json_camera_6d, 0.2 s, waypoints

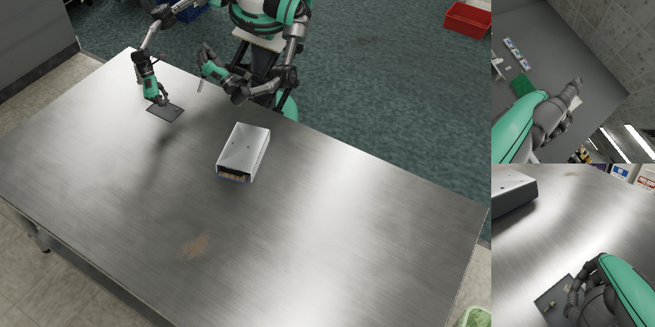R -344 -269 1879, 45 47 76, -8 87 -49, 0, tips 19 41 105, 19 55 107, 6 45 63, -10 43 56, -22 42 51. L -137 -439 1593, -18 -95 27, 86 -2 51, 0, tips 66 -95 80, 22 -46 79, 5 -43 77, -11 -40 74, -28 -42 73. Base. Camera 1349, -1 -63 -77
{"right": {"position": [-0.344, -0.269, 1.879], "rotation": [0.889, -0.165, -0.427, -0.075, 0.868, -0.491], "gripper": 0.000, "thumb": [0.019, 0.041, 0.105], "index": [0.019, 0.055, 0.107], "middle": [0.006, 0.045, 0.063], "ring": [-0.010, 0.043, 0.056], "little": [-0.022, 0.042, 0.051]}, "left": {"position": [-0.137, -0.439, 1.593], "rotation": [0.481, -0.325, -0.814, 0.857, -0.019, 0.515], "gripper": 0.000, "thumb": [0.066, -0.095, 0.080], "index": [0.022, -0.046, 0.079], "middle": [0.005, -0.043, 0.077], "ring": [-0.011, -0.040, 0.074], "little": [-0.028, -0.042, 0.073]}, "base": [0.000, 0.000, 0.000]}

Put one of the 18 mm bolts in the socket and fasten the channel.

{"right": {"position": [-0.310, -0.269, 1.857], "rotation": [0.759, -0.177, -0.626, -0.134, 0.899, -0.417], "gripper": 0.000, "thumb": [0.021, 0.053, 0.098], "index": [0.022, 0.041, 0.097], "middle": [0.006, 0.045, 0.063], "ring": [-0.010, 0.042, 0.056], "little": [-0.021, 0.041, 0.051]}, "left": {"position": [-0.136, -0.440, 1.592], "rotation": [0.482, -0.328, -0.812, 0.857, -0.016, 0.515], "gripper": 0.000, "thumb": [0.064, -0.096, 0.080], "index": [0.022, -0.046, 0.076], "middle": [0.005, -0.044, 0.073], "ring": [-0.011, -0.040, 0.070], "little": [-0.028, -0.042, 0.072]}, "base": [0.000, 0.000, 0.000]}
